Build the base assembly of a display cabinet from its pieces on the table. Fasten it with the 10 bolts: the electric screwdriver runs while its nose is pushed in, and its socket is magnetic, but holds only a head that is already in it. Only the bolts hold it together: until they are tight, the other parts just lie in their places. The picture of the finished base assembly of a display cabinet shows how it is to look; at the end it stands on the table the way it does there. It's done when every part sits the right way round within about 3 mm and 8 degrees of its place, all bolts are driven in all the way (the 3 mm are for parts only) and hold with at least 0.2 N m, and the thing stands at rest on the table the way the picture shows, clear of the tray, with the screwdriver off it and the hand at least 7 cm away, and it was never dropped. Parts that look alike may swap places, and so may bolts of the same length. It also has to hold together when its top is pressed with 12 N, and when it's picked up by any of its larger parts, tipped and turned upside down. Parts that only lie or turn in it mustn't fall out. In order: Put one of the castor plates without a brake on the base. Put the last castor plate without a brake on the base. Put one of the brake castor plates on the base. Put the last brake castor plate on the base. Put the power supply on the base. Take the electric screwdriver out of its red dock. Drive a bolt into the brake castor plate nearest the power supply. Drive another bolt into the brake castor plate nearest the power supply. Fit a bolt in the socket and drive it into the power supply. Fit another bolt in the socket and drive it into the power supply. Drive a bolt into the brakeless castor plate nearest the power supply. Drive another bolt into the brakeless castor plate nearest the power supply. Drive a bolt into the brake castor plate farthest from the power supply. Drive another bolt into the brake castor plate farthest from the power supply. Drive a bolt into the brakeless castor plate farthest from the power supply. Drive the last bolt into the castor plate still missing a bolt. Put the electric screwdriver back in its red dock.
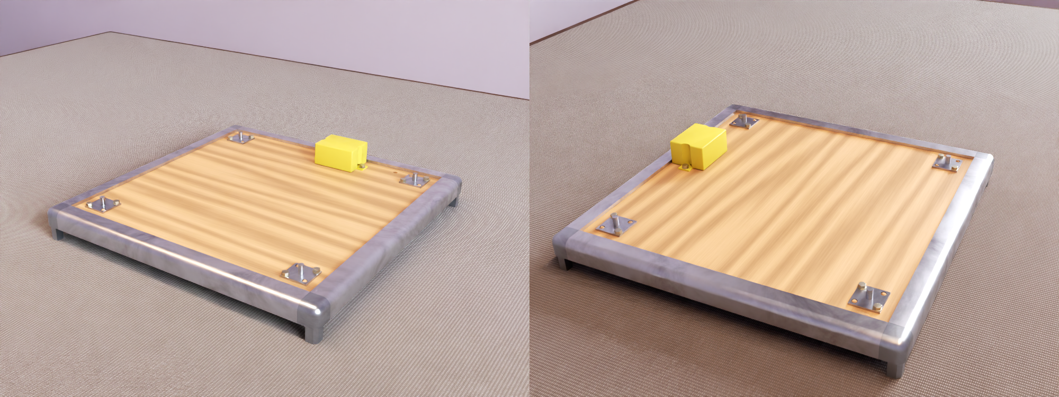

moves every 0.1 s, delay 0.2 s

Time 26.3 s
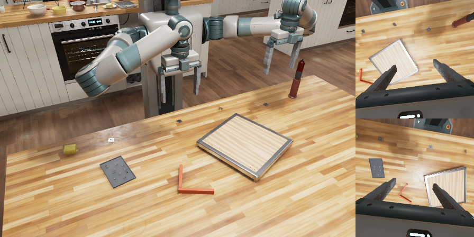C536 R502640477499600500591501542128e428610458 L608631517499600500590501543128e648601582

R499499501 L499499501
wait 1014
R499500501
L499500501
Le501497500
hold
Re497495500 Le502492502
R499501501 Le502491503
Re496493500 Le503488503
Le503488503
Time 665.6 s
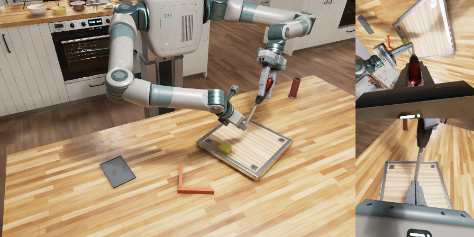C536 R570679480555574540558501418002e449618462 L587646487475576440582550529032e652604595

L493497501483537488500
L493497502484535489500
L495498501488527492500
L496498501
hold
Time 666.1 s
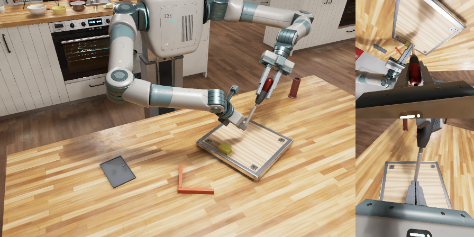C536 R570679480555574540558501419001e449618462 L585645487457567439590536475032e653605603

hold
hold
hold
hold
hold
hold
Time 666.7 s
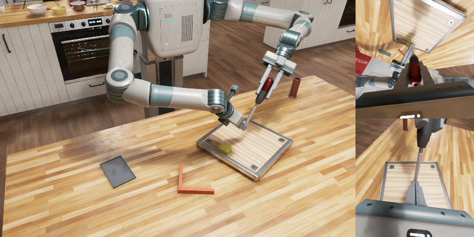C536 R570679480555574540558501418001e449618462 L585645487453566441588531465032e653605604

hold
hold
hold
hold
hold
hold
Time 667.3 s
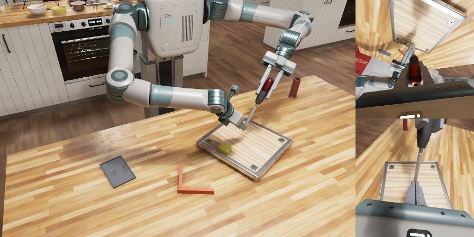C536 R570679480555574540558501419001e449618462 L585645487453566441588532465032e653605604

hold
hold
hold
hold
hold
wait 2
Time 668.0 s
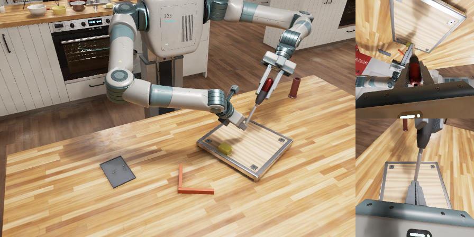C536 R570679480555574540558501419001e449618462 L585645487453566441588532465032e653605603

hold
hold
hold
hold
hold
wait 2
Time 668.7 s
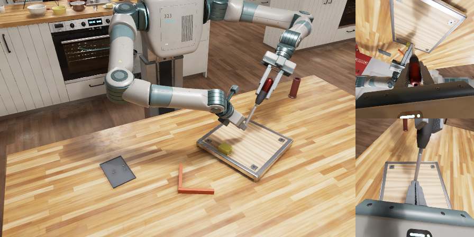C536 R570679480555574540558501419002e448618462 L585645487453566441588532465032e653605603

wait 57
R499500501500500500514
R499500501500500500507
hold
R499499501
hold
hold
R497499500
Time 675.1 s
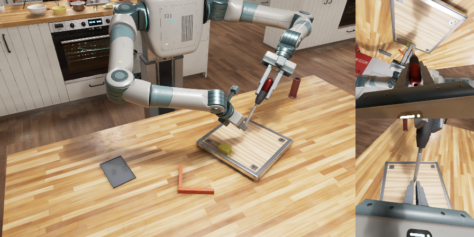C536 R570679480555574540558501418007e449618462 L585645487453566441588532465032e653605603

R493504497
R485508494
R472509488e479502500
R459506484499500501500 L498499499500499499500
R445504481497498502500 L497501489503497497500
R435504479494497503500 L495503477506494495500
R429505478491495505500 L494507461510491492500
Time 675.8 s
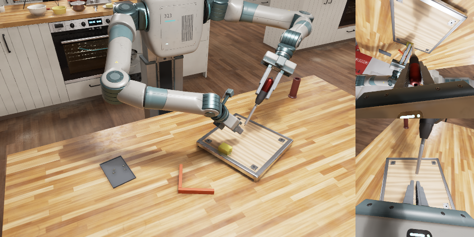C536 R563682477555574540558501418007e443618462 L585645487453566441588532465032e653605603

R427507478490494507500 L493509448513487490500e481491422
R426507479489493508500 L492511441514485488500
R426508481489493508505 L492510437515483487500
R425507482489493508500 L491509437514482487500
R426507482489493508497e456483508 L490507436514482487500
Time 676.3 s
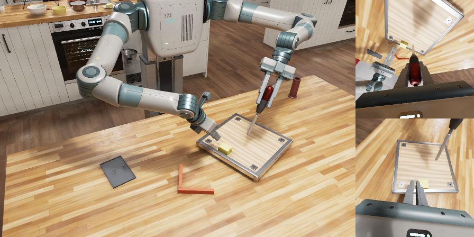C536 R538684468548581534562496422007e423614462 L583649472466577446594527480032e649603582

R425507481490492509500 L491506437513481486500
R426508481490492509500 L492505440512482486500
R426508481490492509500 L494507449510484488500
R427508481490492509500 L495508460507488490500
R427508482490492509500 L497512476504492493500
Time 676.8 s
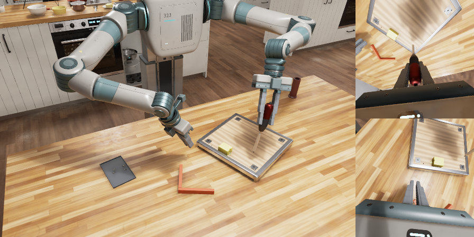C536 R509687460536590526570492429009e404608465 L580653447492590458599511506032e630596548

R427508482490492510500e464488515 L499515488
R427507482490492510500 L501515496
R426506481491492510500 L501511500
R426505480491492510500 L500506501
R425506481492492510505
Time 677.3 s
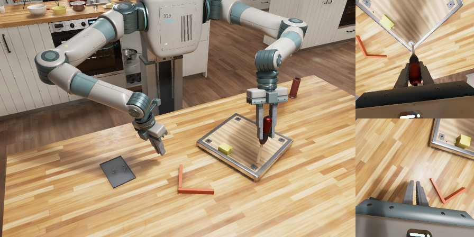C536 R480691453523596516578492438009e388603472 L579658437505593464598501518032e618596535

R426506481491492510500e471491520 L500501502
R427506482492492511497 L501501502
R431507483492492510500 L501501502
R439509486493493509500 L501502502
R454511489495495507500
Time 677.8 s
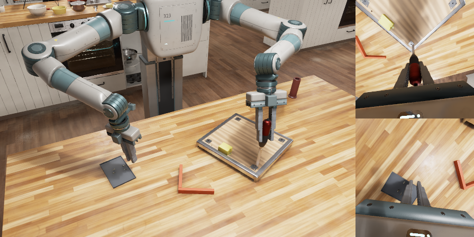C536 R452693444509599507585495448013e375600480 L578660436505593464598501518032e618596535

R470513493497497505500
R484515496
R492516499499499502500
R497512500
hold
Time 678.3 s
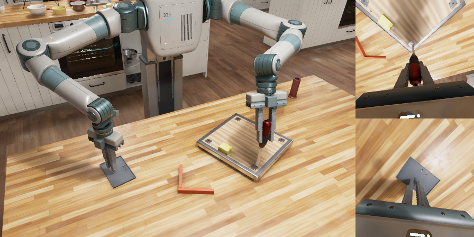C536 R434698440500600501589500454011e369599485 L579661436505593464598501518032e617597535

hold
hold
hold
hold
hold
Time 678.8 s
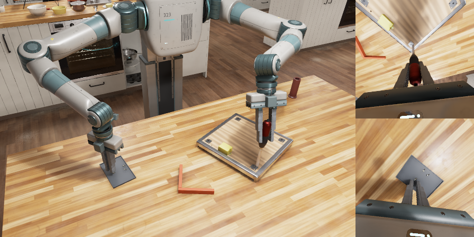C536 R433702440499600500589501454011e369601485 L579661436505593464598501518032e617597535

hold
hold
hold
hold
hold
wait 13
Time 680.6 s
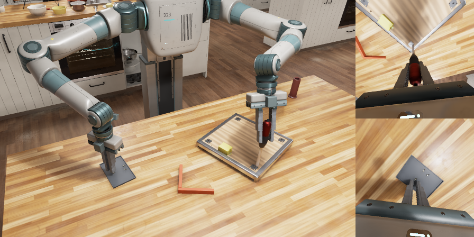C536 R433702440499600500589501454011e369601485 L579661436505593464598501518032e617597535

hold
hold
hold
hold
hold
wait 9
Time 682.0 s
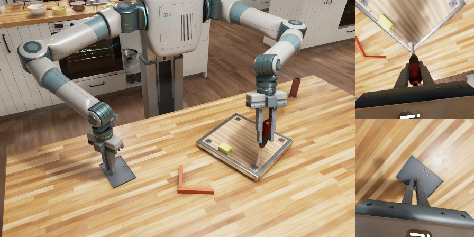C536 R433702440499600500589501454011e369601485 L579661436505593464598501518032e617597535

hold
hold
hold
hold
hold
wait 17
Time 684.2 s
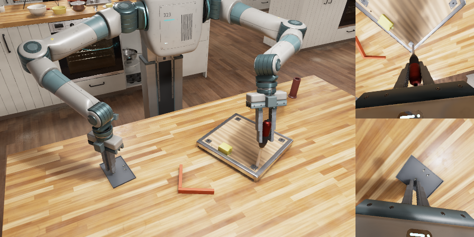C536 R433702440499600500589501454011e369601485 L579661436505593464598501518032e617597535

hold
hold
hold
hold
hold
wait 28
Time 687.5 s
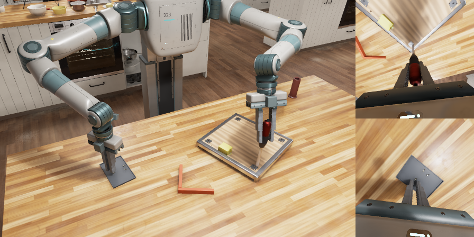C536 R433702440499600500589501454011e369601485 L579661436505593464598501518032e617597535

hold
hold
hold
hold
hold
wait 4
